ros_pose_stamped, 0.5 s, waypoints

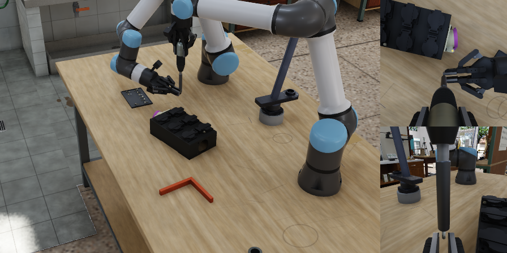R 353 -187 876, -62 76 -21, 77 63 0, 10. L 338 -169 1065, 1 1 -100, 52 -85 -1, 34. Camera 1084 1538 1946, -35 -76 -55, -91 41 2
right_pose: {position: {x: 0.3534, y: -0.1872, z: 0.8761}, orientation: {x: -0.332, y: -0.702, z: -0.270, w: 0.569}}
right_gripper: {position: 0.0100}
left_pose: {position: {x: 0.3380, y: -0.1690, z: 1.0648}, orientation: {x: -0.963, y: -0.270, z: -0.005, w: 0.006}}
left_gripper: {position: 0.0336}

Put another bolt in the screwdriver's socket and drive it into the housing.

right_pose: {position: {x: 0.3825, y: -0.2312, z: 0.8648}, orientation: {x: -0.414, y: -0.703, z: -0.180, w: 0.549}}
left_pose: {position: {x: 0.3460, y: -0.0789, z: 1.0637}, orientation: {x: -0.968, y: -0.252, z: -0.005, w: 0.008}}
left_gripper: {position: 0.0241}
